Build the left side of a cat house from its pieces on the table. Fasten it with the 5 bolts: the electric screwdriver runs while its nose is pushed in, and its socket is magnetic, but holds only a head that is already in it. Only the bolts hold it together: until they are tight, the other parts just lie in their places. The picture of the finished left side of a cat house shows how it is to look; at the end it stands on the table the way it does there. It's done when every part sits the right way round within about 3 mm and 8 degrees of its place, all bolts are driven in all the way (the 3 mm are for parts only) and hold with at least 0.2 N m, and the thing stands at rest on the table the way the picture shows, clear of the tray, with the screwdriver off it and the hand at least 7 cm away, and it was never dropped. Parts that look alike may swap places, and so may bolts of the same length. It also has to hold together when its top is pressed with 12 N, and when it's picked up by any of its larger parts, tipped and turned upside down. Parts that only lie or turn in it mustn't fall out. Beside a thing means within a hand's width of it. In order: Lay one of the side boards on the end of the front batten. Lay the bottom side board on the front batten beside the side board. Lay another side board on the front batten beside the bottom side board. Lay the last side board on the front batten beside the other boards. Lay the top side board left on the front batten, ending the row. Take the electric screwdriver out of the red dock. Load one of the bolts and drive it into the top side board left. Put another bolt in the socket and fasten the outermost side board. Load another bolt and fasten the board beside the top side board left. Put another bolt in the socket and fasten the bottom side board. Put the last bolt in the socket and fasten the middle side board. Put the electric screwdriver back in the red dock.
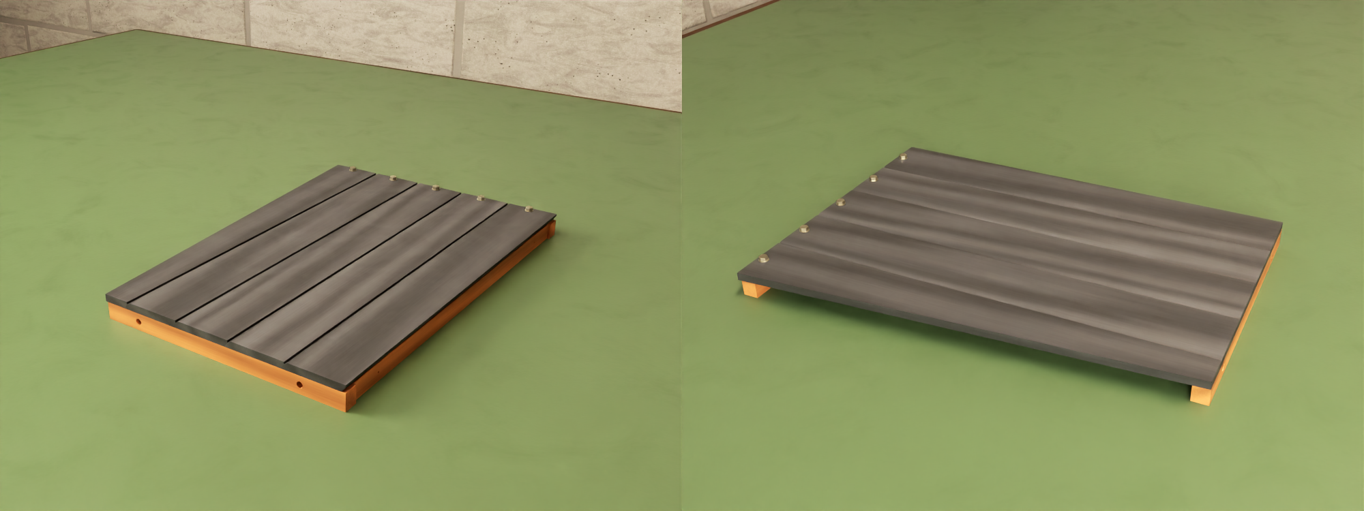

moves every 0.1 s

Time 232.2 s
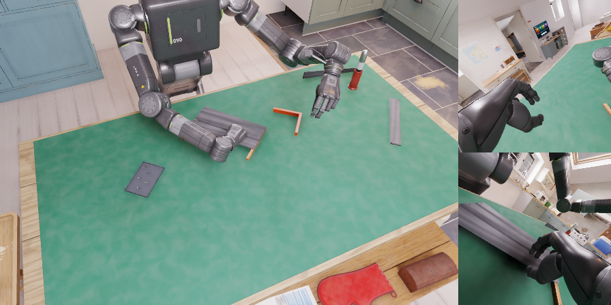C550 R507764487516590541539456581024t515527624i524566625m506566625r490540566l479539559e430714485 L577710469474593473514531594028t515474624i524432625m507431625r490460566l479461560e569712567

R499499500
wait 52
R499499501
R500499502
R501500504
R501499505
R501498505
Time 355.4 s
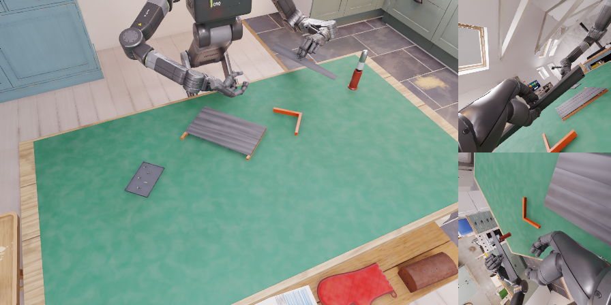C550 R517718530575482564538590481032t515524624i524570626m506570625r490540566l479539560e405690548 L577717564448561440539579547000t516459623i522443625m506445624r490457556l479459551e587732670

R524502523525508500500 L459491464483515504500
R524500522518506500500 L460491464483515504500
R524496521511503500500 L461490464483515504500
R522494518 L461490464483514504500
R517493513 L468491471486511503500
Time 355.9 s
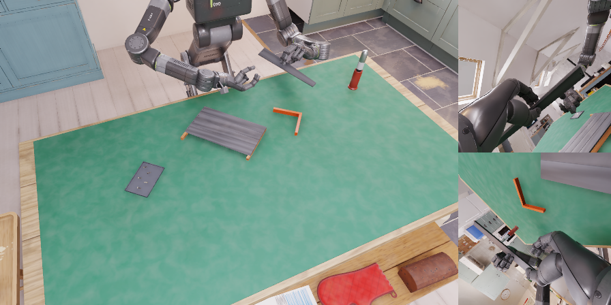C550 R529717540579466550538593504032t515524624i524570626m506570625r490540566l479539560e410695548 L555711547428538442540591510000t515459623i522443625m506445624r490457556l479459551e577736643

R511494509 L477493480490508502500
R506495505 L488495491494504501500
L496496498498502500500
hold
hold
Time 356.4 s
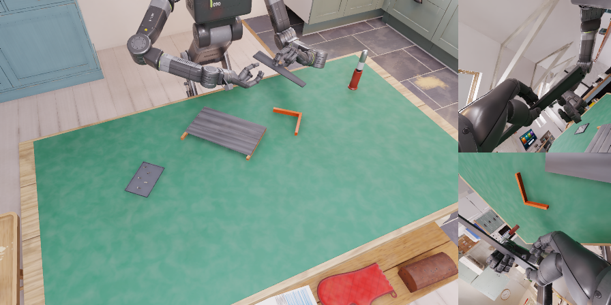C550 R532715542579466550538593504032t515524624i524570626m506570625r490540566l479539560e411695547 L549709541423532445539592498000t515459623i522443625m506445624r490457556l479459551e573735634

L500500501
hold
hold
hold
R500499502
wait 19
R502499502
R510497505500499500500
R516496508500498500500
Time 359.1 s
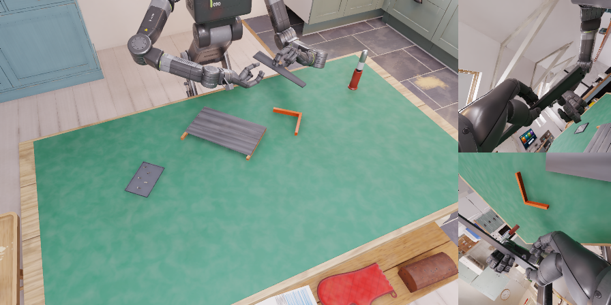C550 R534715543579466550538593504032t515524624i524570626m506570625r490540566l479539560e413695547 L549709541423532445539592499000t515459623i522443625m506445624r490457556l479459551e573735635

R516494509 Lm500506497
R512495508
R510495508
R509496507t500503500i500495500m500496500
R507496506t500505500m500495500 Lm499507497
